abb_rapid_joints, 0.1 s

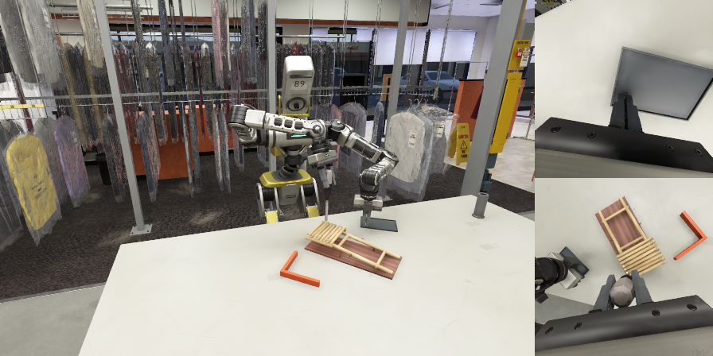R joints 117 20 -108 100 95 -64 55, 476 -2 230, 35 17 -92, 42 -91 0, 28. L joints 55 41 -66 99 -115 93 -160, 443 193 15, 0 0 -100, 52 86 0, 2. Torso joints 349. Base. Camera 1436 -471 630, -92 22 -34, 24 97 -2
T_ROB_R: MoveAbsJ [117.5,19.8,-107.7,100.4,95.3,-64.4,55.1], vmax, fine, tool0;
T_ROB_R: g_MoveTo 27.5;
T_ROB_L: MoveAbsJ [55.1,41.4,-65.7,98.7,-115.1,93.3,-160.1], vmax, fine, tool0;
T_ROB_L: g_MoveTo 2.0;
Set_torso [349.2];
Set_base [0.0,0.0,0.0];

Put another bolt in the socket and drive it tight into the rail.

T_ROB_R: MoveAbsJ [117.3,19.8,-107.8,100.4,95.2,-64.3,55.1], vmax, fine, tool0;
T_ROB_R: g_MoveTo 0.3;
T_ROB_L: MoveAbsJ [54.9,41.5,-65.7,98.5,-115.2,93.1,-160.3], vmax, fine, tool0;
T_ROB_L: g_MoveTo 2.9;
